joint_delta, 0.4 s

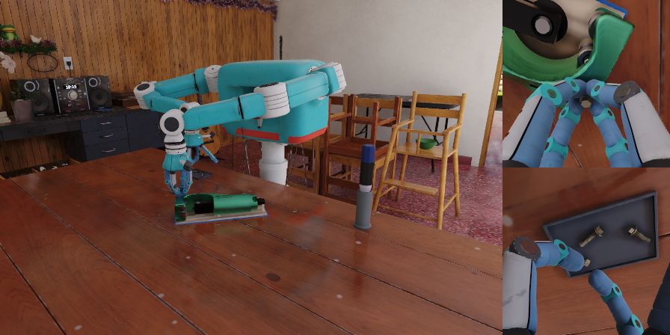R joints 61 60 -80 141 -115 83 -110, 270 -210 807, 0 0 -100, 91 41 0, 11, tips 0 -12 111, 96 0 109, 0 12 111, -95 0 110. L joints 85 16 -80 49 -90 80 74, 568 55 834, 0 0 -100, 91 42 0, 2, tips 0 8 123, 7 0 123, 0 -7 124, -8 0 123. Torso joints 406. Base. Camera 1192 843 1216, -74 -60 -30, -63 78 -2

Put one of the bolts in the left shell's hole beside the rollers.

R500500500500500500500501t500501499i499500501m500500500r498500499 L500500500500500500500498t500496498i495500497m500505497r505500497 B500500500
